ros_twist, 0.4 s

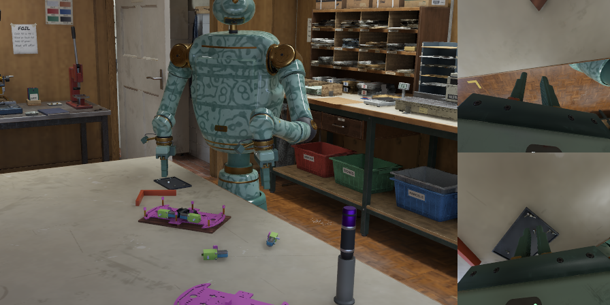R 321 -160 34, 0 0 -100, -90 -43 0, 13. L 472 367 109, -6 6 -100, -79 -62 1, 28. Base. Camera 2063 1158 626, -84 -49 -23, -51 86 1

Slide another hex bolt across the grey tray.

right_twist: {linear: {x: 0.000, y: -0.001, z: 0.006}, angular: {x: 0.00, y: 0.00, z: 0.00}}
right_gripper: {position: 0.013}
left_twist: {linear: {x: 0.000, y: 0.000, z: 0.000}, angular: {x: 0.00, y: 0.00, z: 0.00}}
left_gripper: {position: 0.028}
cmd_vel: {linear: {x: 0.000, y: 0.000}, angular: {z: 0.000}}
